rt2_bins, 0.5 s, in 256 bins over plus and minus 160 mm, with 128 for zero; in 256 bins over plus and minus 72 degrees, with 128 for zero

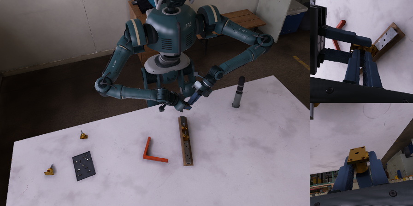R 365 -27 143, -12 70 -71, -98 -17 0, 26. L 364 -9 162, 12 -70 -71, -12 70 -71, 7. Base. Camera 1199 -412 1123, -67 16 -72, 29 96 -5

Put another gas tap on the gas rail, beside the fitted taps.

0 128 128 128 128 128 128 149 128 128 128 128 128 128 254 128 128 128
